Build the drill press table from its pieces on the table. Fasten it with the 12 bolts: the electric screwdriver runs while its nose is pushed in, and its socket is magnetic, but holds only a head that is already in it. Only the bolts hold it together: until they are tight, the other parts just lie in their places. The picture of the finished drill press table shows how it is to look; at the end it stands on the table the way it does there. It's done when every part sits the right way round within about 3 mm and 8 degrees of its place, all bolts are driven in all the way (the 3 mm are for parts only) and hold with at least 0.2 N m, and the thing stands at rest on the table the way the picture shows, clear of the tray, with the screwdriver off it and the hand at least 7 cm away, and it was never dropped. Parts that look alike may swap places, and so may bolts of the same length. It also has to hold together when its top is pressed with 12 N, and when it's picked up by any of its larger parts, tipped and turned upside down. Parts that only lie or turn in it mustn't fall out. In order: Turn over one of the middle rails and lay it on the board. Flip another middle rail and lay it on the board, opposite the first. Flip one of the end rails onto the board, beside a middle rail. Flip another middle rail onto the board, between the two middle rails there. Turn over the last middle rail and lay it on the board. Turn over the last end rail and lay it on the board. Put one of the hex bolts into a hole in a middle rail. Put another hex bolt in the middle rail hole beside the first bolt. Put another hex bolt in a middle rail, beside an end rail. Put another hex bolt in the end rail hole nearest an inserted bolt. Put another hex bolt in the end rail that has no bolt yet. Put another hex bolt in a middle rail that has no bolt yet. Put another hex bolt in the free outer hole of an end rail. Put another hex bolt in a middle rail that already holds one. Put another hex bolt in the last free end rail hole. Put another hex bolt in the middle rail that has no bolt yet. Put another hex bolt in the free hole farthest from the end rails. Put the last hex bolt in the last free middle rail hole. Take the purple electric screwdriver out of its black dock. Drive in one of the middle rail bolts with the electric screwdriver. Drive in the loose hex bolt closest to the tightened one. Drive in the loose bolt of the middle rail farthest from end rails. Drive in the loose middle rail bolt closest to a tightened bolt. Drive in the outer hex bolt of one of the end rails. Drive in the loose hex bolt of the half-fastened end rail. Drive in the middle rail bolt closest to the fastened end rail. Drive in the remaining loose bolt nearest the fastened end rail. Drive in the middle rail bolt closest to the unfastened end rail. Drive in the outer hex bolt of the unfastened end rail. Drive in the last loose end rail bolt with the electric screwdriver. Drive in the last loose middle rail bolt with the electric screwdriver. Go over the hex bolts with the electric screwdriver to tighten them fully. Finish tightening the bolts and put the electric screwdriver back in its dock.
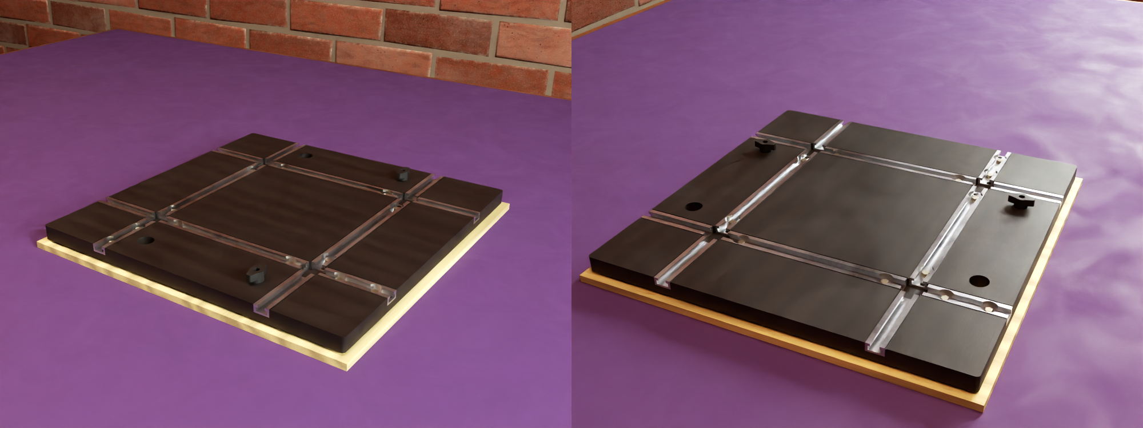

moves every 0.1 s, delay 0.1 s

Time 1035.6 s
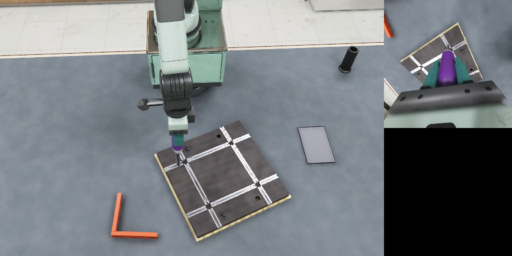C554 R488723408499600500491500600034e483596451

R500501501
R500497501
R500494501
R501493501
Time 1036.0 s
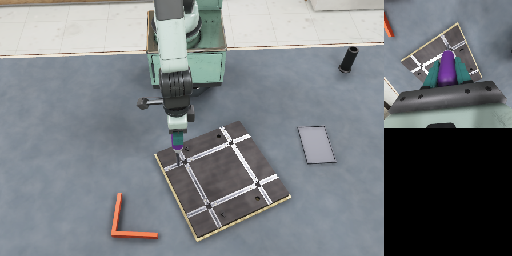C554 R488722408499600500491500600034e483595452

R501489500
R500489499
R502490500
R505491501
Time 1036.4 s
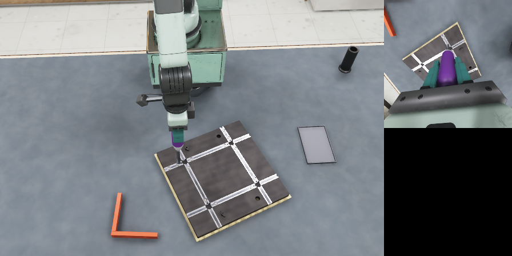C554 R489718408500600500491500600034e483593455

R504493500
R502497500
hold
hold
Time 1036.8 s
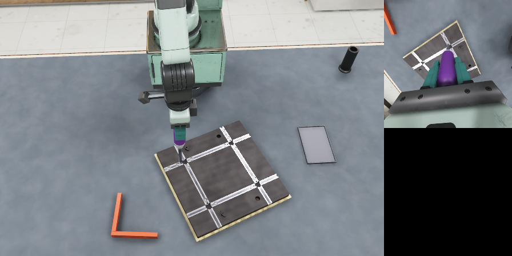C554 R490716408500600500491500600034e483592456

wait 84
R499496499
R497493499
R490494496
R483497493
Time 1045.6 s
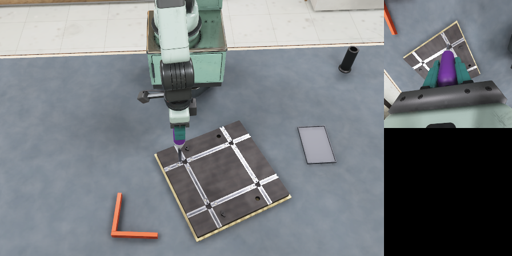C554 R489715408500600500491500600034e482592457

R482503493
R485509494e496506490
R491509496
R495506497
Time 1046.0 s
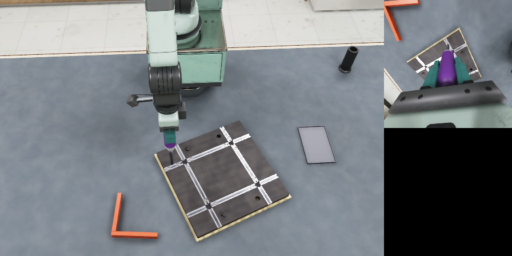C554 R482717405500600500491500600034e480594454

R497504499
R500504500
R500505500
R500504500
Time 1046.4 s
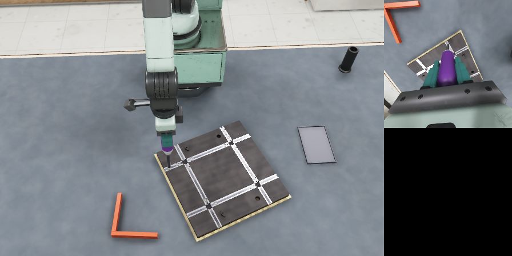C554 R481719404500600500491500600034e479595453

R500503500
R500503500
R500503500
R500503500
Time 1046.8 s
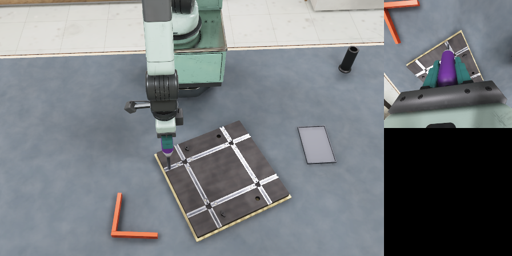C554 R481721404500600500491500600034e479596451

R500505500
R500506500
R500506500
R500506500
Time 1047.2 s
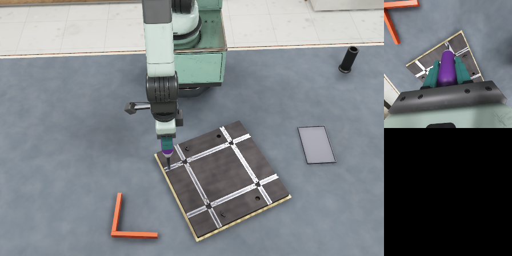C554 R481722404499600500491500600033e479597450

hold
hold
hold
R501504500
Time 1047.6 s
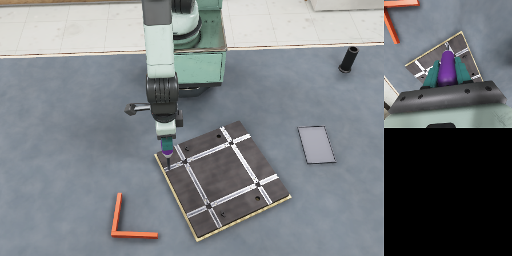C554 R481723404500600501491499600034e479597450

hold
hold
R501503500
R501501501
R500499501
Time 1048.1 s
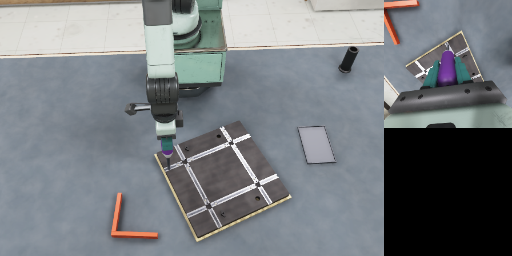C554 R481723404499600501491499600034e480597450

R500499501
R500501500
R501504500
R501505500
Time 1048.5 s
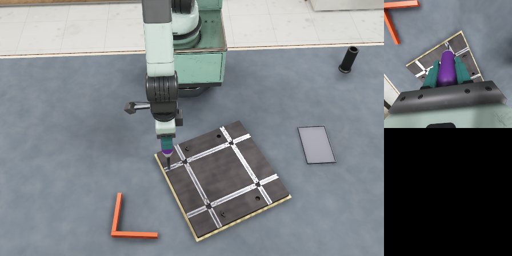C554 R481722404500600500491500600034e479596451

R501505500
hold
hold
hold
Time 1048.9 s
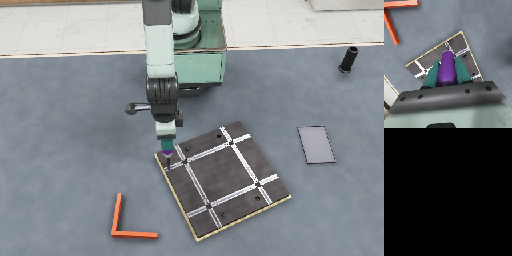C554 R481723404499600501491499600034e479597450

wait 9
R501502501
R501498501
R501495500
R500493500
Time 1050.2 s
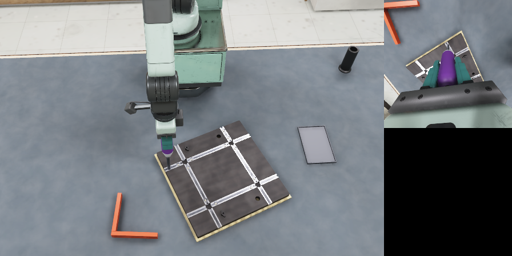C554 R481722404499600500491500600034e480596451

R500491500
R500489500
R501490500
R504490501
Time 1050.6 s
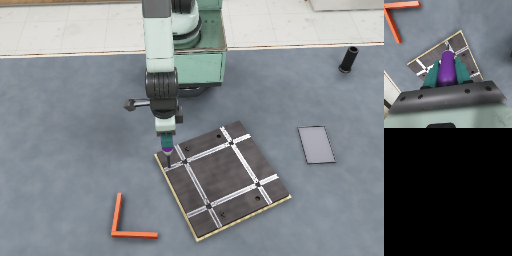C554 R481718404500600500491500600034e479594453

R505492501
R503496501
hold
hold
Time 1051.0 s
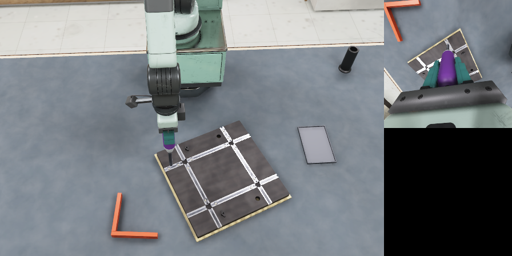C554 R482716405500600500491500600034e480593455

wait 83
R501497500
R503493501
R506494503
R511501506
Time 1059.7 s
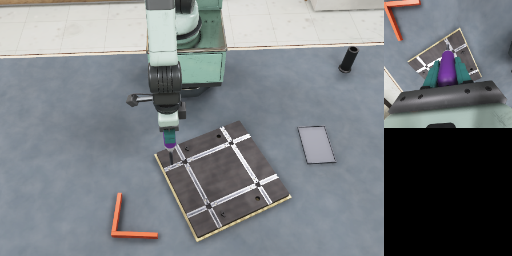C554 R484715405500600500491500600034e481592456

R514508507
R510509505
R504507502
R501506501
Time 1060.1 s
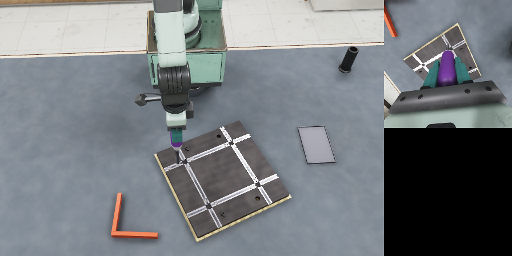C554 R488718407500600500491500600034e483593454

R500505501
R500504501
R501504501
R501503500
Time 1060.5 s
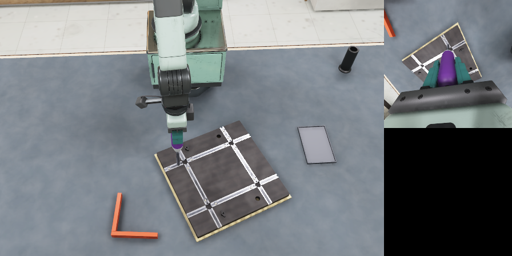C554 R488721408500600500491500600034e483594453

R500503500
R500504500
R500505500
R500505500
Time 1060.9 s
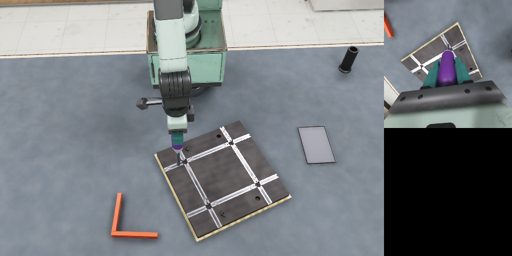C554 R488722408500600500491500600034e483595452

R500505501
R500506501
hold
R500504500
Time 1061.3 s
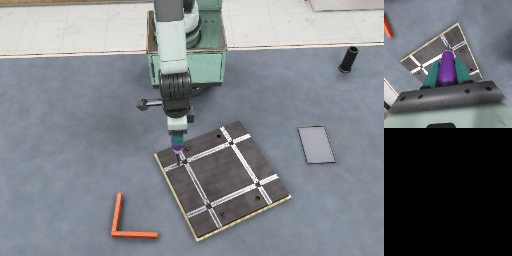C554 R488723408500600500491500600034e483596451

hold
R500504501
hold
hold
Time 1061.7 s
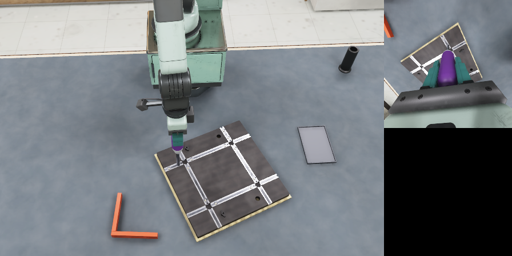C554 R488723408500600500491500600034e483595451

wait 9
R500502501
R500499501
R499493500
R496485499
R490483496
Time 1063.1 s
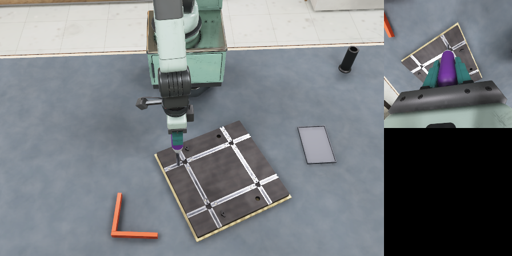C554 R488721408500600500491500600034e482594454

R484491493
R484499492
R489503495
R495504497
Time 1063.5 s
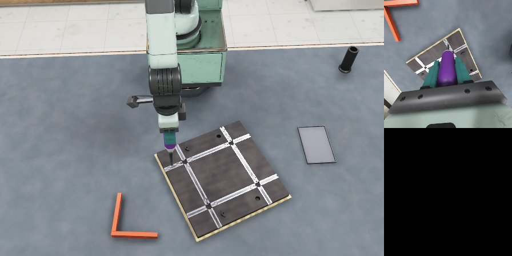C554 R482718405500600500491500600034e479594454

R498504499
R500504500
R500504500
R500503499
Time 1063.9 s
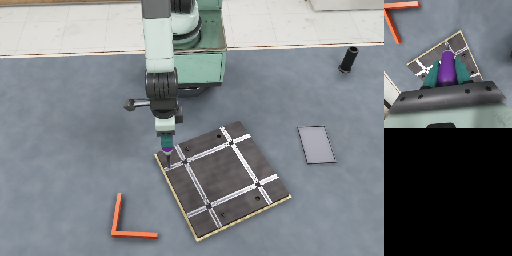C554 R481720405500600500491500600034e479595452

R500502499
R500504499
R500506500
R500506500
